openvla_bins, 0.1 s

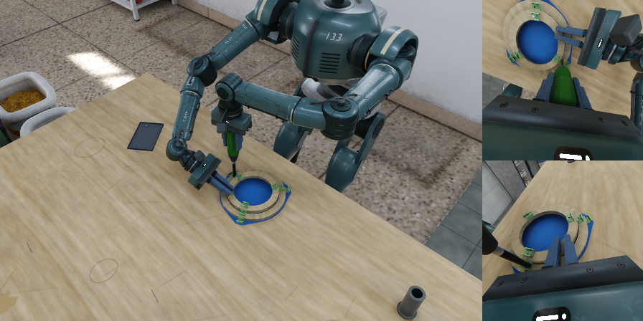R -39 93 1254, 79 61 1, -48 64 -60, 8. L -26 -50 1215, 2 70 71, -87 -33 36, 34. Base. Camera 1759, -3 -70 -72

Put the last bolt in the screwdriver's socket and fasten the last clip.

128 127 127 128 128 128 21 128 123 123 128 128 128 0 128 128 128
